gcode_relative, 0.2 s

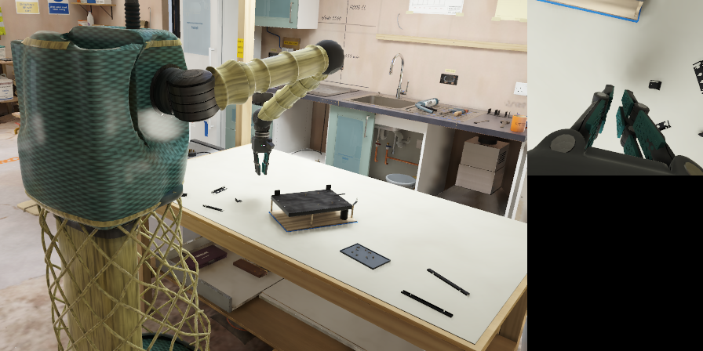R 699 -33 129, -2 -3 -100, -76 65 0, 17. Base. Camera -908 -1123 800, 78 52 -34, 57 -82 4

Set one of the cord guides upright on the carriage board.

G91 G1 X-30.6 Y8.2 Z-6.9 A0.3 B-0.4 C6.0 S20.6
